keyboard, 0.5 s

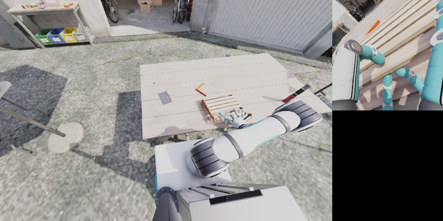R 544 820 484, -22 27 94, 6 96 -26, 27, tips 0 -22 133, 106 -34 135, 13 17 133, -13 17 133, -106 -34 135. Base. Head -8 58. Camera 1655, 0 85 53, 100 0 0

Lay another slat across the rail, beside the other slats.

> d2 r3 s8 z5 thumb 0 -3 0 index 3 -1 -3 middle 2 2 0 ring -1 2 0 little -3 -1 -3
